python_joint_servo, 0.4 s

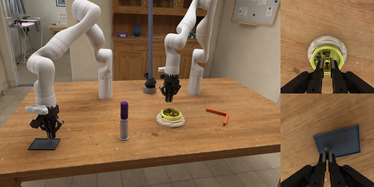R joints -14 50 25 82 -24 53 22, 554 -587 52, 0 0 -100, -40 -92 0, 4. L joints 33 34 -17 98 13 50 111, 394 7 126, 0 0 -100, -24 97 0, 13. Camera 1357 -371 578, -90 20 -39, 20 98 4
right.servo_j([-0.246, 0.875, 0.430, 1.437, -0.416, 0.918, 0.384])
right.gripper.move(0.004)
left.servo_j([0.571, 0.594, -0.301, 1.706, 0.228, 0.872, 1.934])
left.gripper.move(0.013)

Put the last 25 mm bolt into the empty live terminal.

right.servo_j([-0.240, 0.844, 0.439, 1.423, -0.399, 0.962, 0.370])
right.gripper.move(0.003)
left.servo_j([0.571, 0.594, -0.301, 1.706, 0.228, 0.872, 1.933])
